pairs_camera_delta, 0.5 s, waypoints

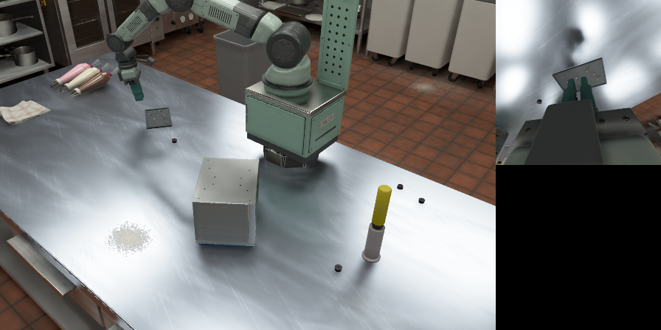R -411 -260 1780, 17 81 56, -5 -56 82, 12. Camera 892, 0 -82 -57

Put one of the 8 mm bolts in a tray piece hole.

position x=-2 y=-5 z=+11 rotation rx=-0.1 ry=+0.8 rz=+0.4
